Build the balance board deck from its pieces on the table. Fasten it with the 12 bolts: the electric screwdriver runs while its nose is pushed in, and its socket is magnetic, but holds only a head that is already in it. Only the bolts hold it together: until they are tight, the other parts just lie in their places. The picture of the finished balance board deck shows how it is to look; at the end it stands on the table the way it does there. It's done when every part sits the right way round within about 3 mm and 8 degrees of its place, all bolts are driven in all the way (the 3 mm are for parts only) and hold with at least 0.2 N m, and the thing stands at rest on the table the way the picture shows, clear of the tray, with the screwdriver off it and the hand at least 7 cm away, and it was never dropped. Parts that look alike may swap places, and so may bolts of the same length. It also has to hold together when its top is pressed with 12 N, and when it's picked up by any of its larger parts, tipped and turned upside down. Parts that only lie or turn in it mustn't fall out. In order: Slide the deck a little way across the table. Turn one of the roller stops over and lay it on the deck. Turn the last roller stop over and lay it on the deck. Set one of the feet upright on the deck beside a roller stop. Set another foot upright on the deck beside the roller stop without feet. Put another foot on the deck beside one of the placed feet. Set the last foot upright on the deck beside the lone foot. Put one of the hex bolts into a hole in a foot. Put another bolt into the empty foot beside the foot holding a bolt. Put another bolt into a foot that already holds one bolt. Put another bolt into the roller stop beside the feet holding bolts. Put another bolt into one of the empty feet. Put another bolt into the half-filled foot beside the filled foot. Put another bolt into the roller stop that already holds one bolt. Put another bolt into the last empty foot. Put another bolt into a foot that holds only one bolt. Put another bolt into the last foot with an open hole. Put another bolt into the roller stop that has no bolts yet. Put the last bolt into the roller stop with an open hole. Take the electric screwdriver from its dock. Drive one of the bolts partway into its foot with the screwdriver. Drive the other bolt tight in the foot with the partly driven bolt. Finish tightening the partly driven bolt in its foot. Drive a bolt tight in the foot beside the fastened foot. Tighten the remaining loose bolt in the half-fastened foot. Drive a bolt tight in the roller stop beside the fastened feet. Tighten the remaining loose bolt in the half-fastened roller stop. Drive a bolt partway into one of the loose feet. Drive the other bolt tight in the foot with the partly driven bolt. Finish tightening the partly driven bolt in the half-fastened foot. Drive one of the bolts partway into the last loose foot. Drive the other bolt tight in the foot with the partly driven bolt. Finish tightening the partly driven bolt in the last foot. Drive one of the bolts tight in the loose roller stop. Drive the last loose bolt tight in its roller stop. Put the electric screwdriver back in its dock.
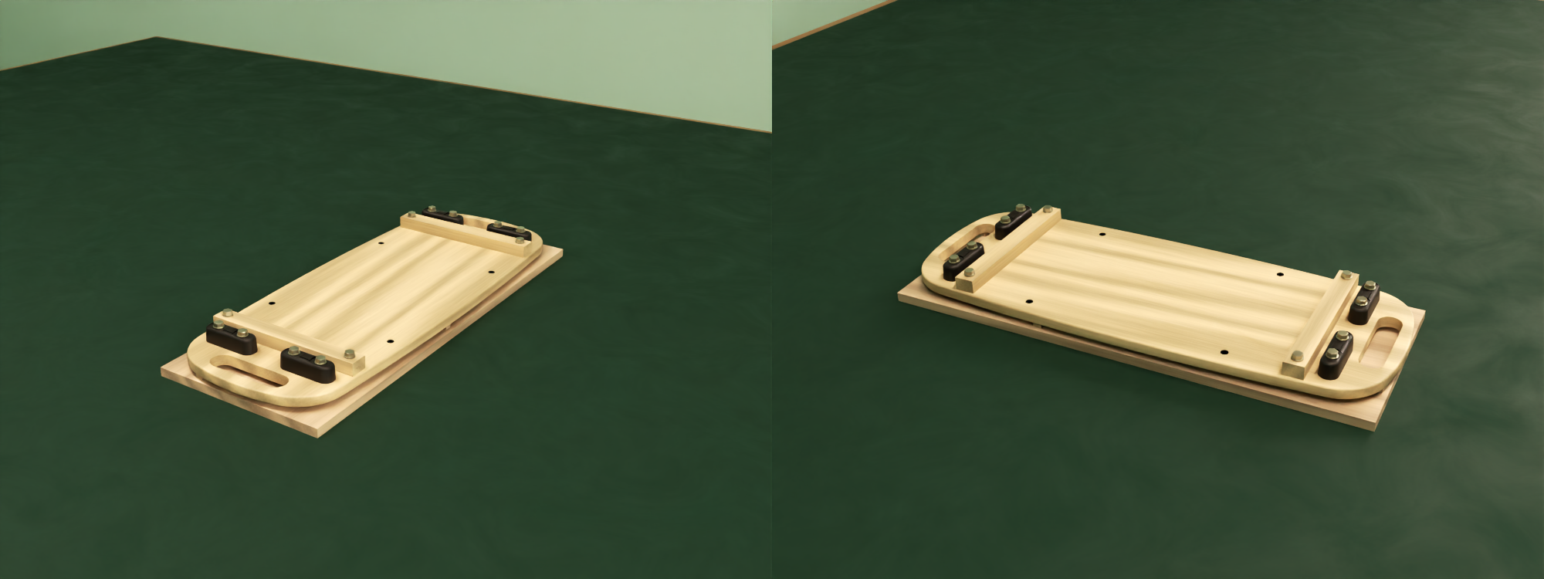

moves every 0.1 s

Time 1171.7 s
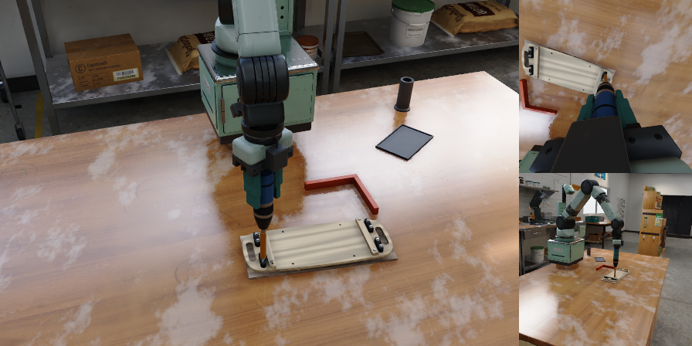C537 R505649433501600498423500436036e495532492

R500501500
hold
R500500500
R500500500
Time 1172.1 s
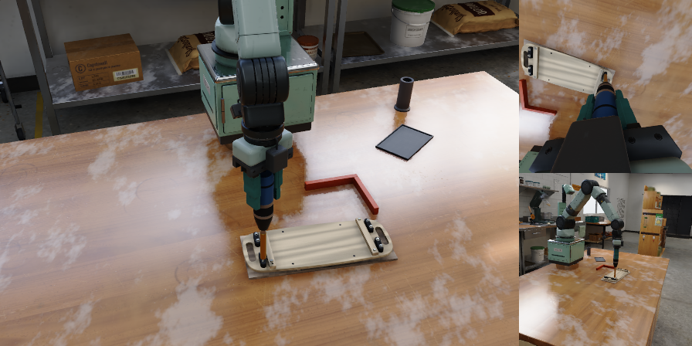C537 R505649433501600498423500436036e495532491

hold
R500501500
hold
hold
R500500500
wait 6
